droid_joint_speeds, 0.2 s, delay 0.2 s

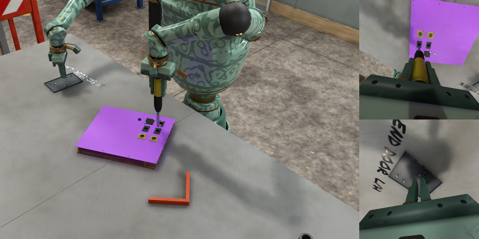R joints 78 69 -92 89 -120 81 -142, 462 -448 54, 0 1 -100, 64 77 0, 8. L joints 129 26 -124 122 125 -71 127, 388 107 210, -1 0 -100, 41 -91 -1, 30. Torso joints 304. Base. Camera 1139 922 972, -57 -53 -63, -71 71 4

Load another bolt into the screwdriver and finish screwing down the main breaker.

[-0.05, -0.04, 0.00, -0.05, 0.01, -0.06, 0.02, 0.92, 0.00, 0.00, 0.00, -0.01, 0.00, 0.00, -0.01, 0.82, 0.000, 0.000, 0.000, 0.00]
